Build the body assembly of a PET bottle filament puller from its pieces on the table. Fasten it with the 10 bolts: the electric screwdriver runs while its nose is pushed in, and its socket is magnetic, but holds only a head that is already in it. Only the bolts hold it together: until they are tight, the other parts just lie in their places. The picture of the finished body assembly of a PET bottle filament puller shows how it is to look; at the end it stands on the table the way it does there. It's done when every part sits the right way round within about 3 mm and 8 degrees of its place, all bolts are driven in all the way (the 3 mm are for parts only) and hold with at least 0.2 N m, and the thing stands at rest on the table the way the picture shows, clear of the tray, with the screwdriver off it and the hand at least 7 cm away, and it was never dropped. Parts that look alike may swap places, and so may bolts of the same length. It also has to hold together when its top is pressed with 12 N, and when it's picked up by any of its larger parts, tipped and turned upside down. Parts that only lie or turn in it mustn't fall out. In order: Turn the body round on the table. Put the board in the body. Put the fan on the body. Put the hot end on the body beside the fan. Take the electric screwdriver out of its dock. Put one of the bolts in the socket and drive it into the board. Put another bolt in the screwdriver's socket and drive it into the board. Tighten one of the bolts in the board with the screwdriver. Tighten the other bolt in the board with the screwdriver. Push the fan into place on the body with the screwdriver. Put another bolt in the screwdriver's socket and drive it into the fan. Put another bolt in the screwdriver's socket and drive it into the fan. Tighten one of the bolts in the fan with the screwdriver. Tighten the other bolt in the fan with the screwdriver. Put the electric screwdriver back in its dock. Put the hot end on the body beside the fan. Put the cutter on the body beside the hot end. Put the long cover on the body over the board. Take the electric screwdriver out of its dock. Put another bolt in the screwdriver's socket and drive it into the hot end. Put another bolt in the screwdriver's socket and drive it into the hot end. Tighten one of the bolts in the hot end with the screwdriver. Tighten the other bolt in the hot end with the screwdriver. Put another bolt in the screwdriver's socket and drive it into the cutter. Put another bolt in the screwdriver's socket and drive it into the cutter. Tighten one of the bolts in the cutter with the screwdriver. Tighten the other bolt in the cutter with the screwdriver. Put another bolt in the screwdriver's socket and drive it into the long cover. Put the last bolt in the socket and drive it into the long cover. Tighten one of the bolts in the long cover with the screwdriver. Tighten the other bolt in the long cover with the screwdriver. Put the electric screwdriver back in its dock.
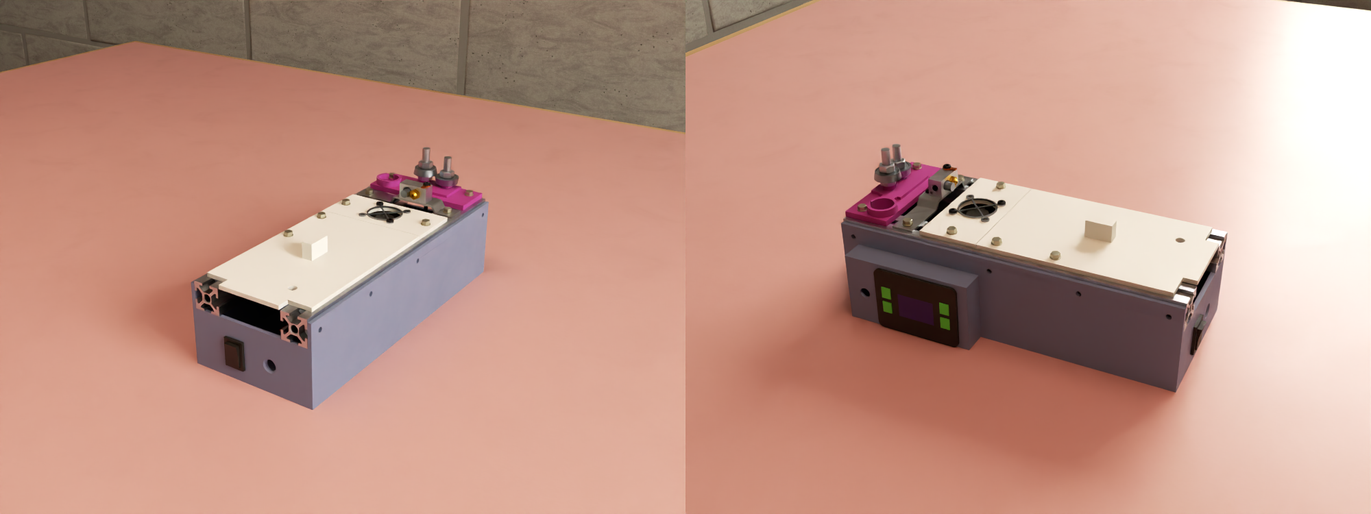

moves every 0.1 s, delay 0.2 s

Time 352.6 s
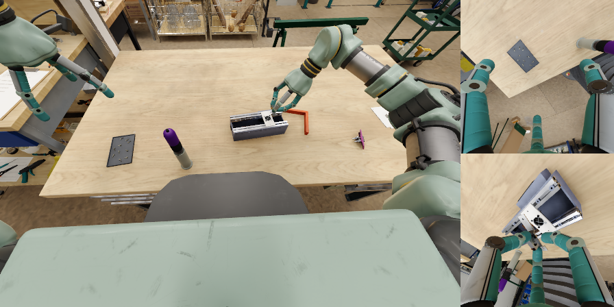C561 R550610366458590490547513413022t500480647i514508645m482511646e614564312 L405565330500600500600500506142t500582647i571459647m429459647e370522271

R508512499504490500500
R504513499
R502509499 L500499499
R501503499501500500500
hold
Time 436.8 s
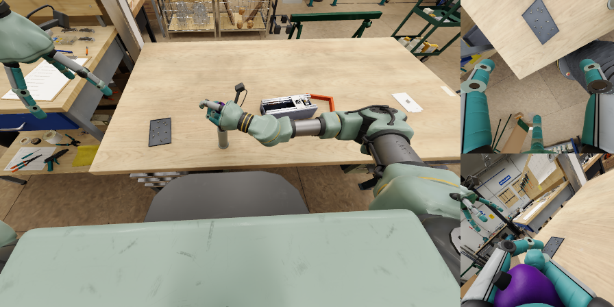C562 R476594344411500546517593532013t500503636i485491558m519487585e597582311 L403567327500600500600500505142t500582647i571459647m429459647e367525269

Rt500447515i496496555m500501530
R501498499t500437508i539520589m458525564
Rt500449498i599555579m414552555
Rt500467494i598557548m421547530
Ri568544507m448531503
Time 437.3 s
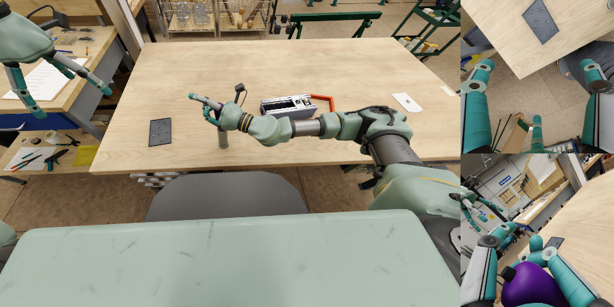C562 R476594344411500546517593532041t500442652i483486620m504497635e597583311 L403567327500600500600500505142t500582647i571459647m429459647e367525269

Ri525519493m473517493
hold
hold
Rt500498499
Rt500499499
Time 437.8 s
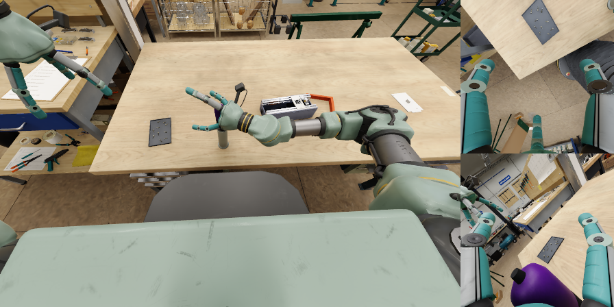C562 R476594344411501546517593532142t500418647i570541647m430540647e597582311 L403567327500600500600500505142t500582647i571459647m429459647e367525269

hold
Rt500501500
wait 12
R506498497
R513498493
R521498489
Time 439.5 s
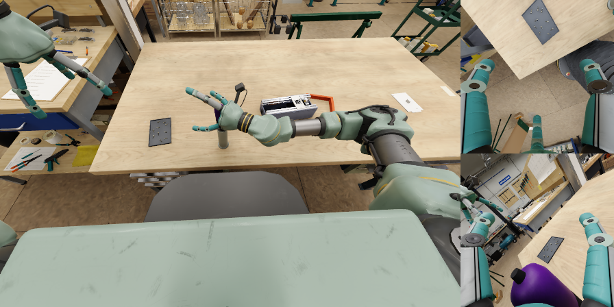C562 R476594344411501546517593532142t500418646i571541647m429541647e597582311 L403567327500600500600500505142t500582647i571459647m429459647e367525269

R526498486
R533498482
R541498477
R545498475
R544498476
